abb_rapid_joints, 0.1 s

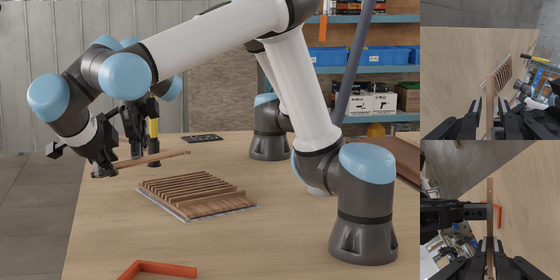R joints 38 41 71 141 57 -112, 545 304 223, 0 69 -72, -35 -68 -65, 9. L joints -19 24 86 69 58 -39, 604 325 203, -35 -69 -64, 1 -68 73, 28. Camera 569 1569 539, -14 -96 -23, -99 15 0
T_ROB_R: MoveAbsJ [38.5,40.6,70.5,141.4,57.0,-111.8], vmax, fine, tool0;
T_ROB_R: g_MoveTo 8.6;
T_ROB_L: MoveAbsJ [-18.6,23.5,86.0,69.1,57.7,-39.2], vmax, fine, tool0;
T_ROB_L: g_MoveTo 28.4;

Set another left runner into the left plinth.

T_ROB_R: g_MoveTo 0.5;
T_ROB_L: MoveAbsJ [-18.6,23.7,85.7,68.9,57.7,-39.2], vmax, fine, tool0;
